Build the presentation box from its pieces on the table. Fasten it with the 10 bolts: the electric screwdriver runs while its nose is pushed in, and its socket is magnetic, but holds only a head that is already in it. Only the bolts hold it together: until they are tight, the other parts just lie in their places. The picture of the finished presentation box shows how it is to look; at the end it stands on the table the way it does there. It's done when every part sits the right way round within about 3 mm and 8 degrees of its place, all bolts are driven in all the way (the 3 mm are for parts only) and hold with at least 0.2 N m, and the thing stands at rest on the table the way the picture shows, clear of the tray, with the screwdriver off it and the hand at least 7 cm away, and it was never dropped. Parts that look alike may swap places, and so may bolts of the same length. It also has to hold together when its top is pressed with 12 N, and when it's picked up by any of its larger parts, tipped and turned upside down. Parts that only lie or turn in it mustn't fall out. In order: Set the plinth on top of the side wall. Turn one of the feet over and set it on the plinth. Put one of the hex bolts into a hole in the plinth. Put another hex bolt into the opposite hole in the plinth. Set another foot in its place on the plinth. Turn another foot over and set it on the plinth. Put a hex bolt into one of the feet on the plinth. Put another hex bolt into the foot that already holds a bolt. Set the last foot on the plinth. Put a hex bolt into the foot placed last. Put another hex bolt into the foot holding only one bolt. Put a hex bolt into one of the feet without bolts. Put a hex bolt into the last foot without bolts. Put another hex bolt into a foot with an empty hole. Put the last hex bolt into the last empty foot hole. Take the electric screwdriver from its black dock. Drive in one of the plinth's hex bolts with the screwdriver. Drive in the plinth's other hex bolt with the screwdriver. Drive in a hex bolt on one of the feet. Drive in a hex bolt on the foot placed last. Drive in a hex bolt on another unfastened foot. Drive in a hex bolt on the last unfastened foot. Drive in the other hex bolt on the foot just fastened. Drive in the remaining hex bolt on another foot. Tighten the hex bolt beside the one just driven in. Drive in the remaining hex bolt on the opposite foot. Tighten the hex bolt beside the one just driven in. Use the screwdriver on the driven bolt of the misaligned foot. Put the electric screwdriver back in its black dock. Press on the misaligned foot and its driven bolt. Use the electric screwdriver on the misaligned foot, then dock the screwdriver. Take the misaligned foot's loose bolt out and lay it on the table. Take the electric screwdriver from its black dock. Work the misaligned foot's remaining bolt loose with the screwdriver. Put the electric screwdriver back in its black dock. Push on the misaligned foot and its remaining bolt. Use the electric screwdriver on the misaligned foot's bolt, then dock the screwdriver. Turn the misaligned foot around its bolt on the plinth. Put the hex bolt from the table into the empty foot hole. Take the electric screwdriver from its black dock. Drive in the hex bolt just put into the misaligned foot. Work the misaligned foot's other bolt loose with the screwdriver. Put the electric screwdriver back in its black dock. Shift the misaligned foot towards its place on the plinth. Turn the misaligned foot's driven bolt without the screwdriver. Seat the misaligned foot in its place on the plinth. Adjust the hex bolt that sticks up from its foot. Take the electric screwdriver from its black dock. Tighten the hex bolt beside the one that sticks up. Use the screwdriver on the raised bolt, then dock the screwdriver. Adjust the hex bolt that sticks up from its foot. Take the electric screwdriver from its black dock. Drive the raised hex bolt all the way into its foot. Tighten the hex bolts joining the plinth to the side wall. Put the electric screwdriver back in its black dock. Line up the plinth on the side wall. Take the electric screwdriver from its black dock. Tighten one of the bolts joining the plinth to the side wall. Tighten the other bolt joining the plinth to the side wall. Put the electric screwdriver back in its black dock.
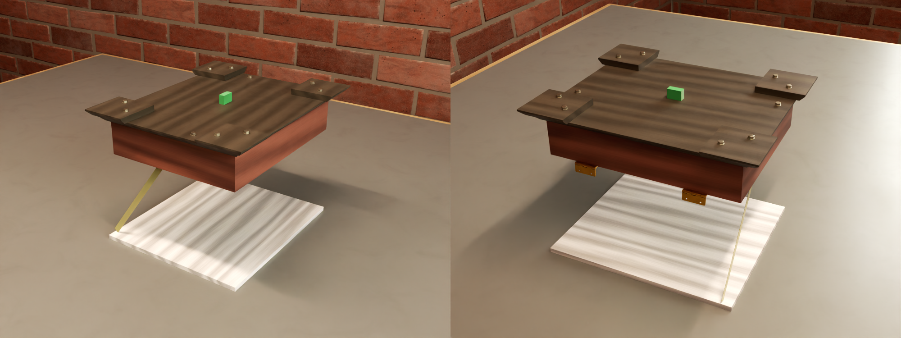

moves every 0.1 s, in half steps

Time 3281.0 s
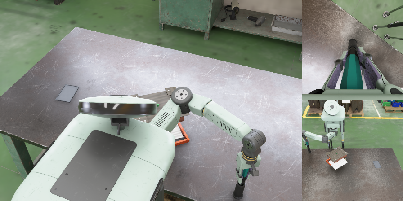C544 R597819465501600501402501483027e531763528

hold
hold
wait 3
R500502500
R500506500
